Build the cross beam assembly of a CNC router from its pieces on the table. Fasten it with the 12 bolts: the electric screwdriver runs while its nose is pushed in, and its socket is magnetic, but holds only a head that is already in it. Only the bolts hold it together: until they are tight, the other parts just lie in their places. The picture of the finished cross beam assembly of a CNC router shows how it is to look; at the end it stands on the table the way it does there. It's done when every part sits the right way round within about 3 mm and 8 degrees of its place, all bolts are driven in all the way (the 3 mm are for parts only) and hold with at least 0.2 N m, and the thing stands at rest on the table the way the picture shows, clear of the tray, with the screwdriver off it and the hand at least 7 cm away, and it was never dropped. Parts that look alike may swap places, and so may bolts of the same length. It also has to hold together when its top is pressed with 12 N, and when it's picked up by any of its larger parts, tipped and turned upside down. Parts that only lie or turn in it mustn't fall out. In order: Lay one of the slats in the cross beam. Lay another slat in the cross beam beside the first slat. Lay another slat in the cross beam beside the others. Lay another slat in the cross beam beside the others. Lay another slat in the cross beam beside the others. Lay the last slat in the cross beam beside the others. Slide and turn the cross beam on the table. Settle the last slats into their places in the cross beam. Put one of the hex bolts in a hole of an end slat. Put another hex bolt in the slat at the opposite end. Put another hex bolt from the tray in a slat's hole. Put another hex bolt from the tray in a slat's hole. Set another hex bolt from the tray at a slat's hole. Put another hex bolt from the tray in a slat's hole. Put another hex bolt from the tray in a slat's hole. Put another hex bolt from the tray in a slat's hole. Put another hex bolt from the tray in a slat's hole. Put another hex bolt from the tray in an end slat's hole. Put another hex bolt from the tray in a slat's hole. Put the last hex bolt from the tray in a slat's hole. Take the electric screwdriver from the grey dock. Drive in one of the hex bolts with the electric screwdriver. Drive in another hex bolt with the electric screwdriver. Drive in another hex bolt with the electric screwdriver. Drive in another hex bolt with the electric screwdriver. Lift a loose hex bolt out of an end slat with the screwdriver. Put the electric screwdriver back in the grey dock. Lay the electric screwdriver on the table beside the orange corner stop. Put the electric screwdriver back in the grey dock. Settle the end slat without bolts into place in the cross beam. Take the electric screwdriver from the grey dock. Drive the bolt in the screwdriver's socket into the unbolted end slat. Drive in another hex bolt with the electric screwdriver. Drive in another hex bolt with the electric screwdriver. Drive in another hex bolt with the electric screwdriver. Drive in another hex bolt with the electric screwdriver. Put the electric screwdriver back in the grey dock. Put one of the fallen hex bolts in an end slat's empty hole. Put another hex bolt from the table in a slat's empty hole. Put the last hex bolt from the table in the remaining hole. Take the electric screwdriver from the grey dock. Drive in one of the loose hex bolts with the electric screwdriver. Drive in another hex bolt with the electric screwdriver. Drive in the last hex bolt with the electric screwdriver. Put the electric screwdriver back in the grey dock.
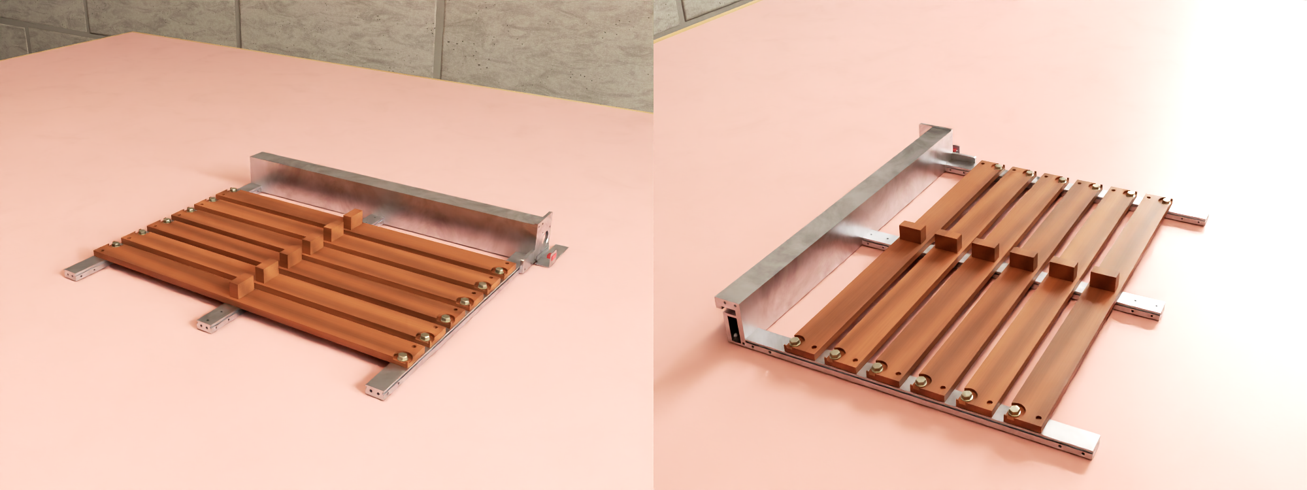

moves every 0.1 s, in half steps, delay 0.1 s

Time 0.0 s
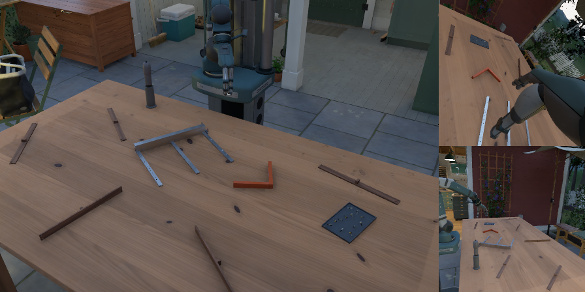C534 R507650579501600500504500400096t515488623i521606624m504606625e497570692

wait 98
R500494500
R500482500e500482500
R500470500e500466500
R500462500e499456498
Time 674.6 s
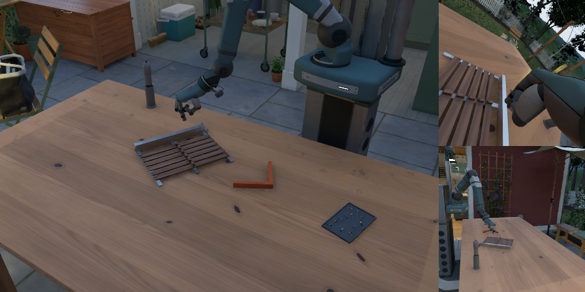C534 R467684581485599499401485496000t521544580i517548624m506543574e532553588

R490504574501516502500
R493514579501516502500
R496530573500516500500
R498548551500510500500
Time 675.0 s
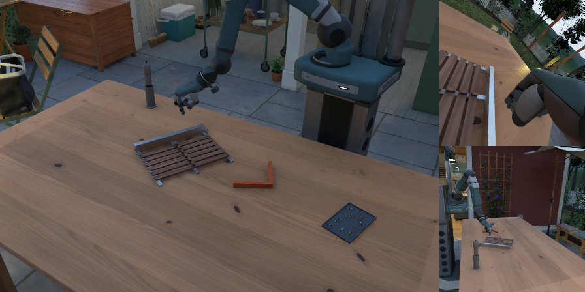C534 R465685595485599501401485507000t521544580i517548624m506543574e530554595

R500560525
R499558512
R500550504500500500500
R499544503
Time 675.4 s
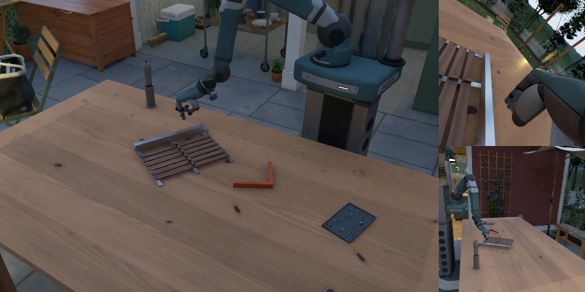C534 R464697602485599502402485511000t521544580i517548624m506543574e524564599

R499540503
R498532501
R500524500
R502516499
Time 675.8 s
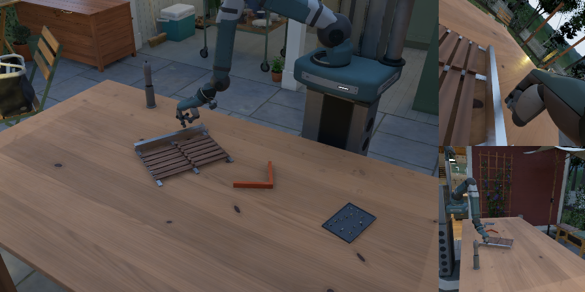C534 R464706602485599502402485511000t521544580i517548624m506543574e520572600

R501508497
R501504497
hold
hold
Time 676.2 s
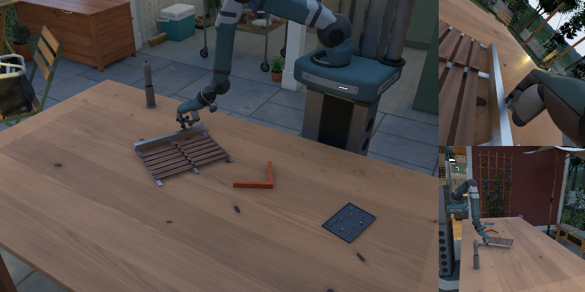C534 R464708602485599502402485511000t521544580i517548624m506543574e519574599

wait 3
R504498495
R509498488500498500500
R515500481500496500500
R519502476500494500500
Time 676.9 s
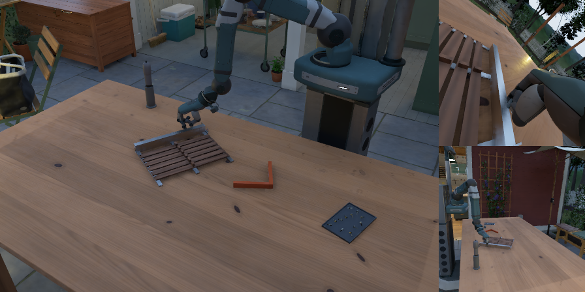C534 R466708600485599501402485510000t521544580i517548624m506543574e519574599

R524502469500494500500
R527500462500492500500
R527500458500492500500
R528500455500490500500
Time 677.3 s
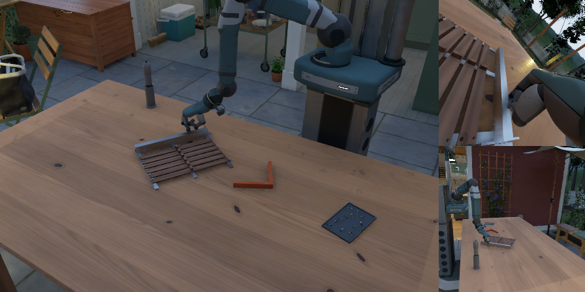C534 R471708594485599501401485505000t521544580i517549625m506544574e519573595

R526500452500490500500
R523500449500490500500
R521502450500488500500
R518502449500488500500
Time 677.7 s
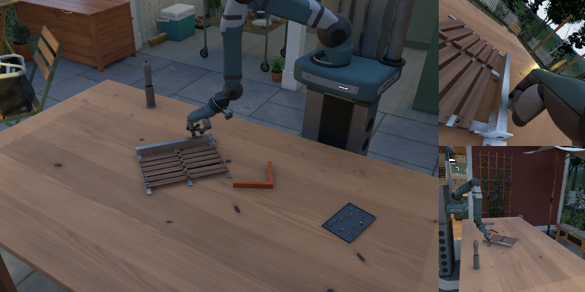C534 R476708584485599500401485497000t521544580i517549624m506543574e519572590

R516500450500490500500
R513498452500490500500
R509498459500490500500
R505498463500492500500
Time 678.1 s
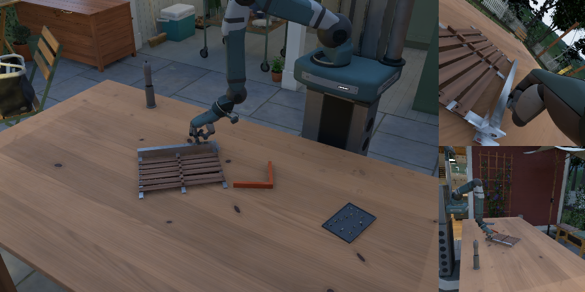C534 R480708574485599498402485489000t521544580i517548624m506543574e520572583

R505500468500492500500
R503500471500494500500
R501500477500496500500
R501502481500496500500
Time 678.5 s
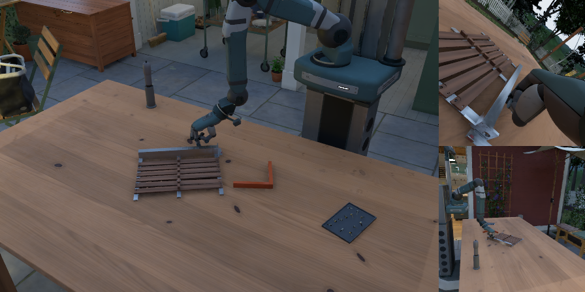C534 R481708568485599497402485484000t521544580i517548624m506543574e520572579

R502500492
R500498504500502500500
R500484509
R499466507
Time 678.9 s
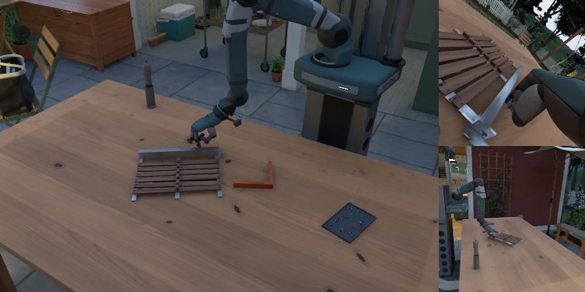C534 R481707567485599497403484484000t521544580i517548624m506543574e521572578

R500450504
R498438501
R491428496
R480424488499498498500
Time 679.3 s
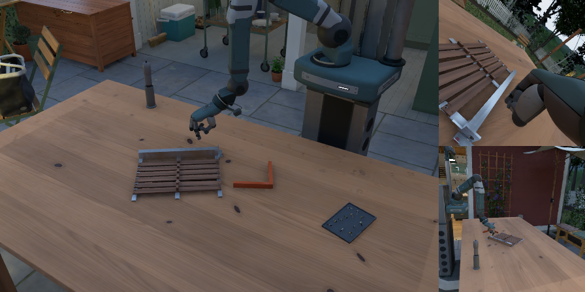C534 R480695568484599497403484484000t521544580i517548624m506543574e526562579

R457442475501496497500
R436468462502494499500
R432488457500494500500
R436496457500494500500
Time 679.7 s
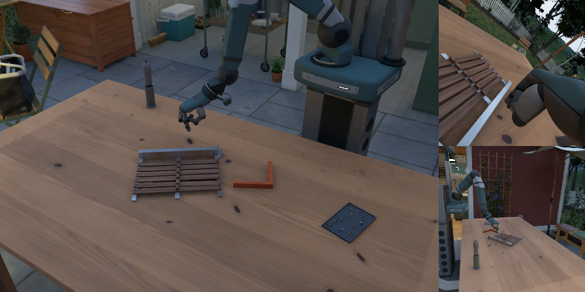C534 R468685561486599497403485480000t521544580i517548624m506543574e532554577

R445496461500494500500
R455496467501496502500
R467498472499496503500
R476500477
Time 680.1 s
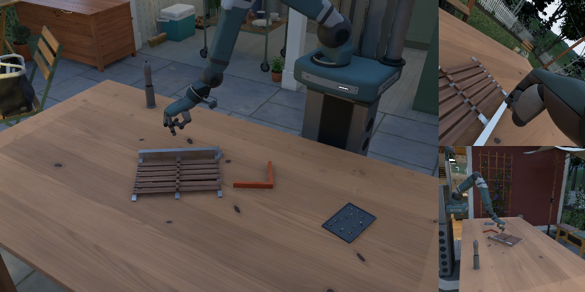C534 R459684554485599497404485477000t521544580i517548624m506543574e530556575

R488500486500498500500
hold
hold
R500500500
hold
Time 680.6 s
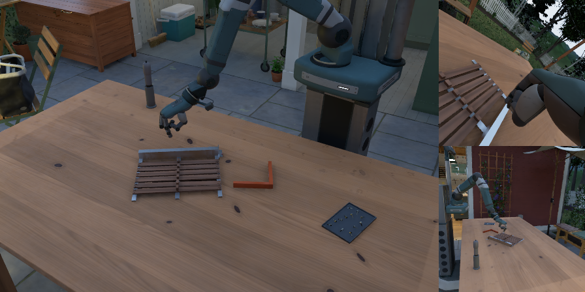C534 R456684552485599497404485476000t521544580i517548624m506543574e530558574

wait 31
R493506508500502500500
R485518519500506500500
R485538519
R492558511
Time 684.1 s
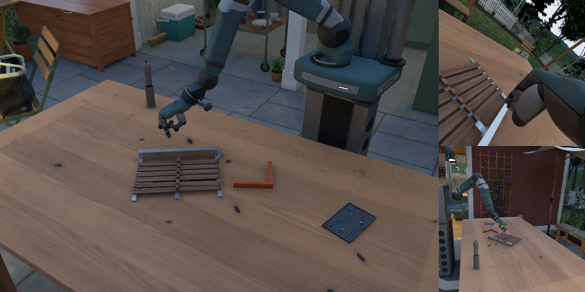C534 R454687554485599497404485478000t521544580i517548624m506543574e527562575

R498560505
R500554504
R499548503498502501500
R498544501
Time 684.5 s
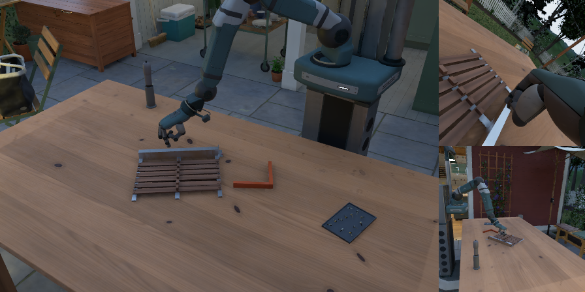C534 R454700555485599497403485478000t521544580i517548624m506543574e521572574

R500538500500500500500
R500530500
R501518502
R502510504
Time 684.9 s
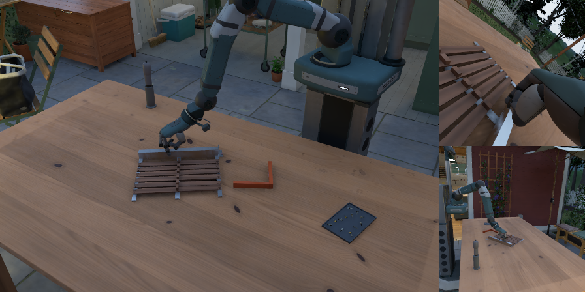C534 R454707555485599497403485479000t521544580i517548624m506543574e519577573

R501504502
hold
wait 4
R499500503
R500500509500502500500
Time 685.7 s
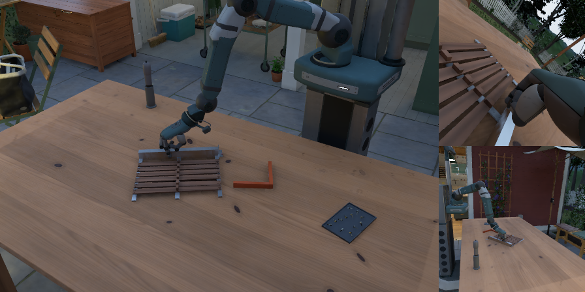C534 R454708556485599497403485479000t521544580i517548624m506543574e519578573

R502500517500504500500
R504498525500504500500
R505498531500506500500i499504501
R506496540500508500500i499500500
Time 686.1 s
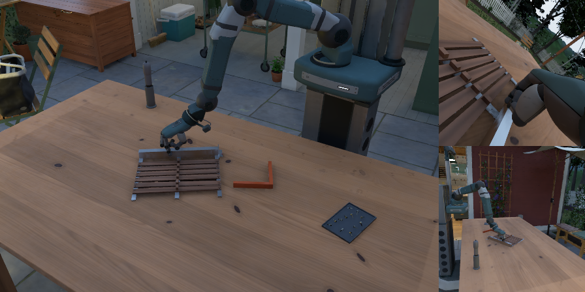C534 R454708559485599497403485481000t521544580i518548624m506543574e519577575

R507496546500508500500i500499500
R511498546500508500500i500499500
R514500547500508500500i500499500
R515500549500510500500
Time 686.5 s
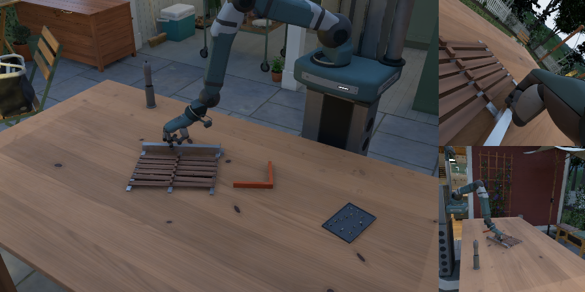C534 R456707567485599498402485487000t521544580i517549625m506543574e518576580

R516500551500510500500
R518500550500510500500
R522500549500510500500
R524500548500508500500
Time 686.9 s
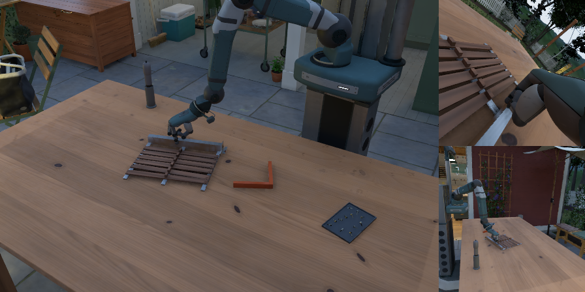C534 R459708577485599498401485494000t521544580i517548625m506543574e518575585

R524502548502508499500
R523502547502508499500
R525500546500510500500
R526498545500510500500
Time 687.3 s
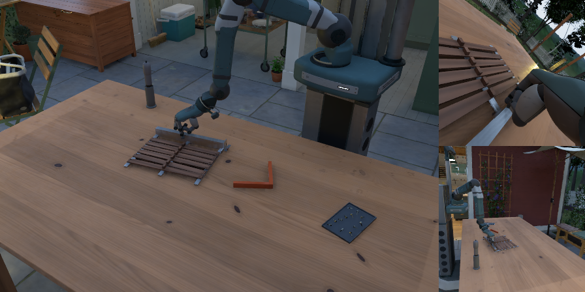C534 R464708587485599500401485500000t521544580i517548625m506543575e519574591

R528498544500510500500
R530500543500510500500
R532498542500510500500
R533498541502510499500
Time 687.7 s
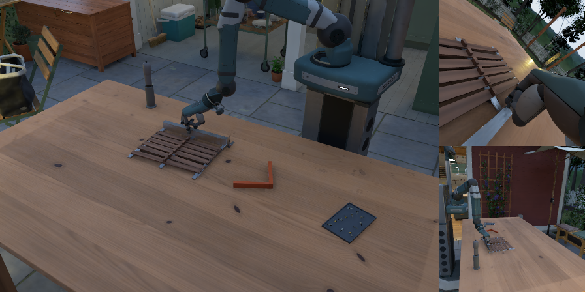C534 R470708596484599501402484508000t521544580i517548625m506544575e519573596

R533500541502508499500
R534500538500510500500
R535500536500510500500
R534502534500508500500
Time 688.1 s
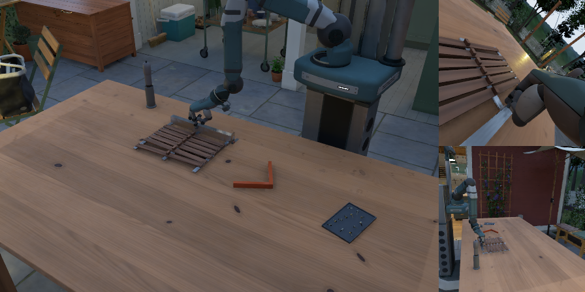C534 R477707605485599502402484515000t521544580i517548625m506544575e520572602

R531502533500508500500
R530502530500508500500
R525500525500506500500
R524500519499506498500
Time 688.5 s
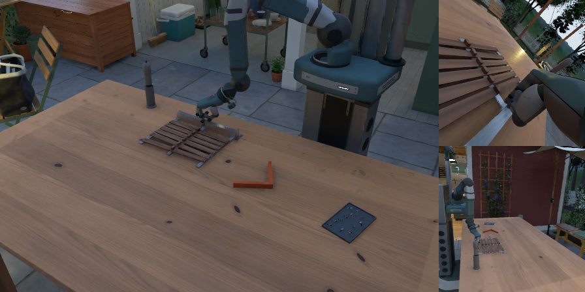C534 R484708611484599503404484521000t521544580i517548625m506544575e521572607

R520500516
R517500514500504500500
R512500509
R504498503
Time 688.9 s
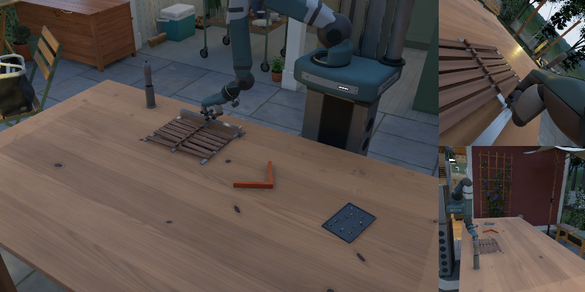C534 R488707614485599503404485525000t521544580i517548625m506544575e522571610

R495492496500498500500
R493476495
R495460496500498500500
R498450496
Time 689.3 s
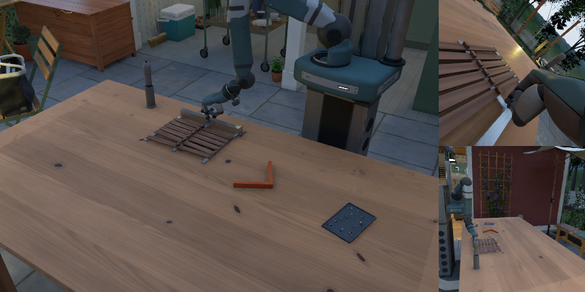C534 R488705614485599503404485525000t521544580i517548625m506543574e523569609

R498440496
R494432494500498500500
R490432490500496500500
R479448482500494500500
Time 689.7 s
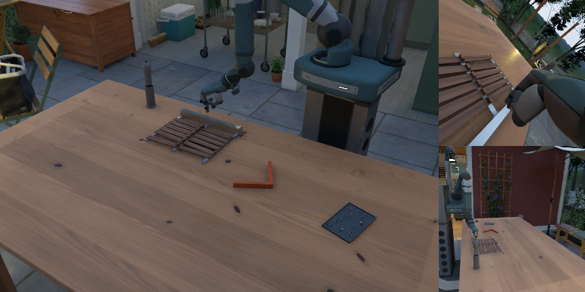C534 R487692613485599503404484524000t521544580i517548625m506543574e530557607

R471468475500492500500
R471486475499492498500
R475496479500494500500
R486498487
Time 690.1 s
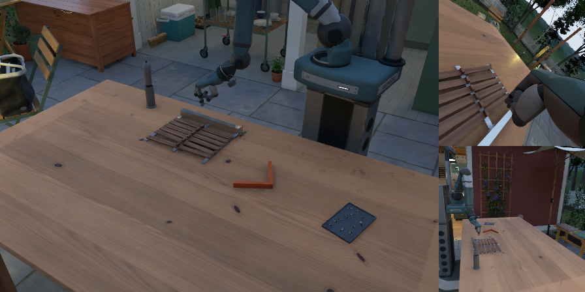C534 R481684608485599503403485518000t521544580i517548625m506543574e535550602

hold
hold
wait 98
Rt500500502i500502501
Rt499500512i498515503
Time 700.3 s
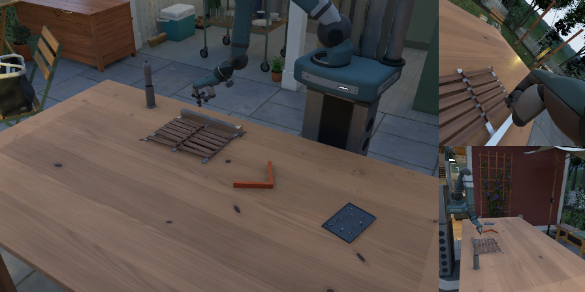C534 R480684607485599503403484517000t521544580i517548625m506543574e535550602

Rt497486535i497535504
Rt495458542i498547501
Rt496448528i500543496
hold
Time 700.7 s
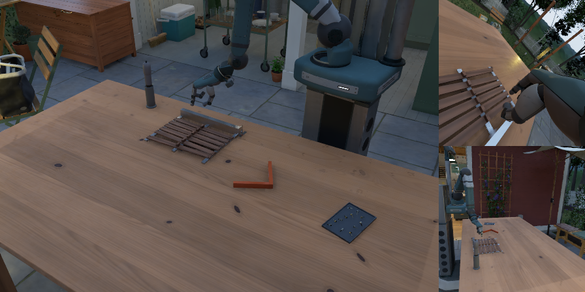C534 R480684607485599503403484517030t517520622i515586628m506543574e535550602

Rt499479498
Ri500508497
Rt500496499i500506498
hold
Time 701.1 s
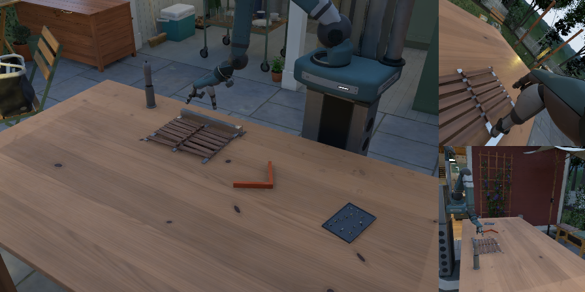C534 R480684607485599503403484517068t515489623i515601625m506543574e535550602

Rt500501500i500499500
R498488501499502498500t500516501i500488500
R498470501497504499500t500516501
R492456511494510501500t500514500i500492499
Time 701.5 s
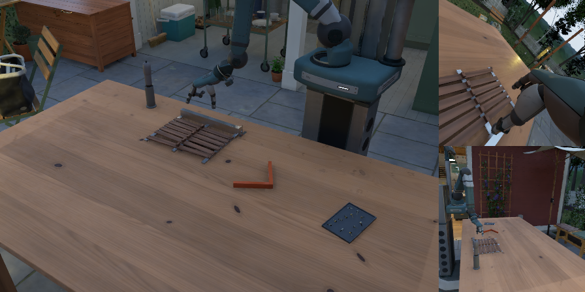C534 R480682607485599502403485518056t515497624i515593626m506543574e535549601

R481452528489518501500t500512500i500490500
R470462546487524500500t500514500i500487500
R462480559485528501500t500514500i500488500
R460494565483530502500t500511500i500489500
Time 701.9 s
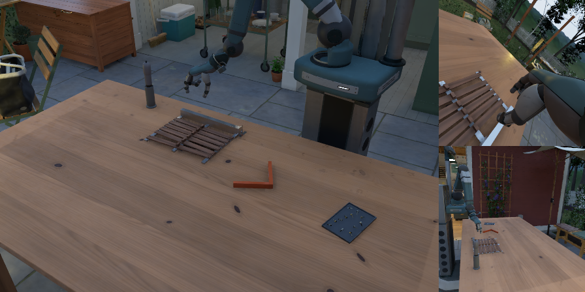C534 R475674614484599495407486533032t515514624i515580626m506543574e542543603

R464500567483530502500t500509500i500489500
R465500571484530504500t500507500i500495500
R467500570484530504500t500502500i500495500
R470500571485530506500t500498500i500498500
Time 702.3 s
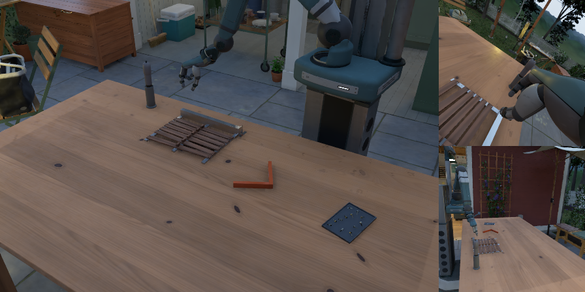C534 R467673628480597486417490555016t515525624i516570626m506543574e540546609

R476500574485530506500t500503499i500493499m500500499
R479500579485530506500t501509498i501490497m501500497
R478500582485530506500t501510498i501490497
R478500587487530505500t499499501i499504501m500500501
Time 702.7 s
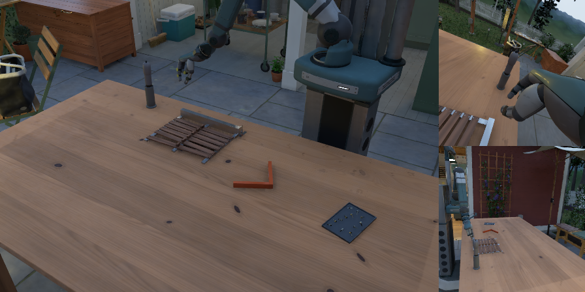C534 R461673644472594480432495573007t516530623i516561624m506543572e539550616

R480502590487528505500
R486514583493522504500
R492534566496514502500t500498500
R497546540t500499500
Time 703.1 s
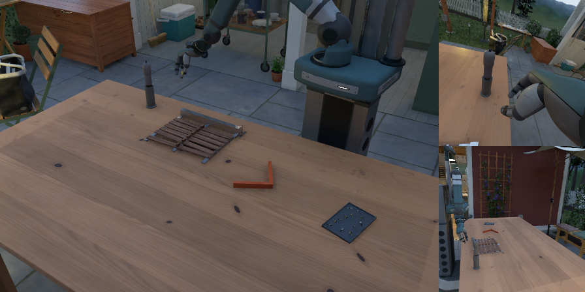C534 R456676661466591478447500585013t515527624i515566625m506543574e537556624

R499548519501502502500
R501534506
R502516504
R501504502500500500500
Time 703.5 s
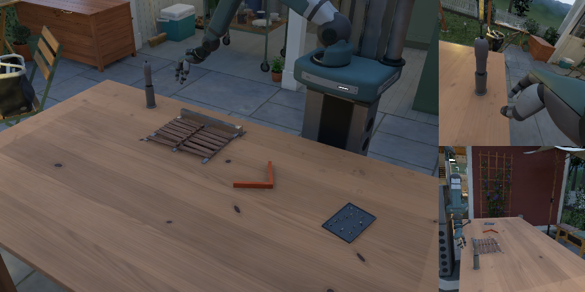C534 R456684665465591479448500586014t515526624i515567626m506543574e534564628

hold
hold
hold
B495500500
B484500500
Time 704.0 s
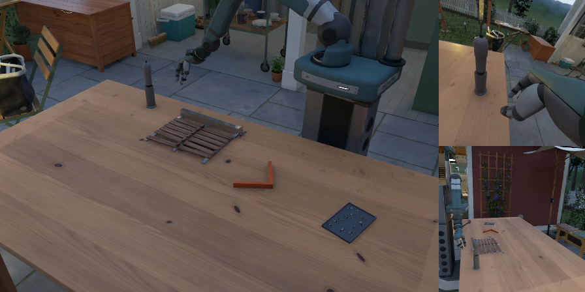C534 R456684665465591479449500586014t515526624i515567626m506543574e534564629

B471500500
R505498504 B459500500
B449500500
B442500499
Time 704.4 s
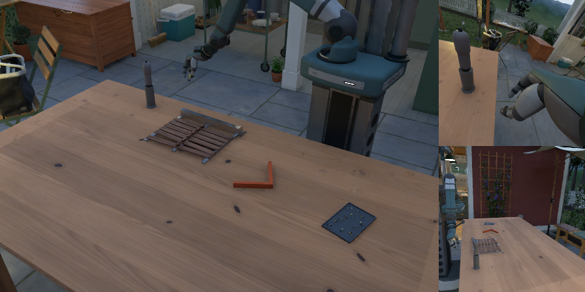C534 R465684676465591479449500586014t515526624i515567626m506543574e541564637

B439500499
B438500499
B440500500
B446500500
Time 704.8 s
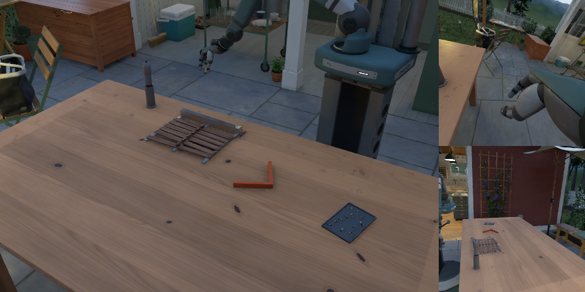C534 R483684696465591479449500586014t515526624i515567626m506543574e558564657

R499500498 B455500500
B466500500
B478500500
B490500501
